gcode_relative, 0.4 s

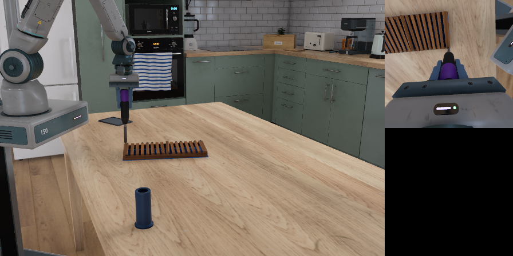R 310 246 181, -3 0 -100, -92 -40 2, 31. Base. Camera 990 -1156 513, -27 93 -27, 96 28 0

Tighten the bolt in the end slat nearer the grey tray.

G91 G1 X0.8 Y0.3 Z2.7 A0.0 B0.0 C0.0 S21.5
